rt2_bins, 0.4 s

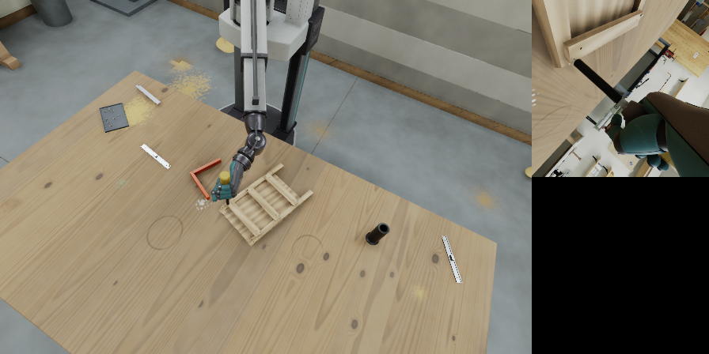R 800 295 137, 76 -64 -11, 62 77 -17, 0, tips 36 65 102, 19 31 74, 5 29 74, -8 26 68, -20 27 67. Base. Camera 1124 621 943, -50 -21 -84, -49 87 7

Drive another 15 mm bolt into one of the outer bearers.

0 128 128 128 128 128 128 255 128 128 128 128 128 128 128 128 128 128 128 128 128 128 128 128 128 128
